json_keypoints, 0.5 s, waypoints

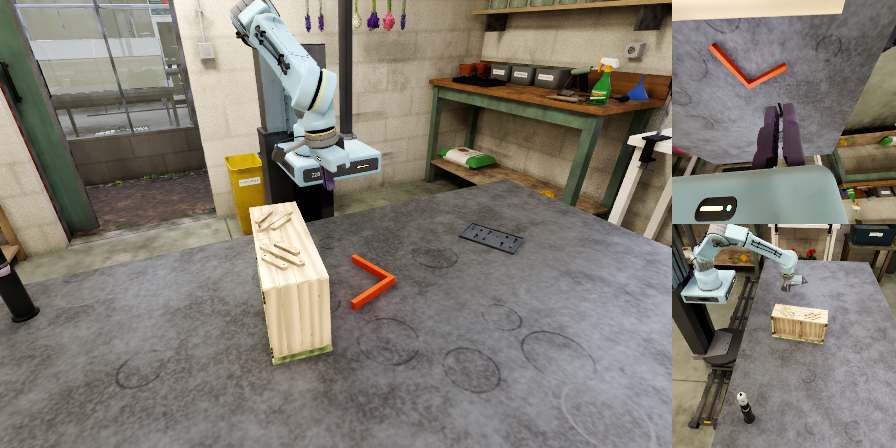R 597 -173 230, -2 13 -99, -100 -5 1, 6. Base. Camera 1268 -449 521, -81 35 -48, 41 91 -2
{"arm": {"points": [599.1, -188.1, 348.9, 609.8, -172.0, 229.8, 583.8, -173.3, 230.1]}, "base": [0.0, 0.0, 0.000]}

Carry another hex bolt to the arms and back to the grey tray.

{"arm": {"points": [620.2, 72.6, 342.9, 641.4, 32.3, 231.2, 616.8, 26.7, 231.4]}}
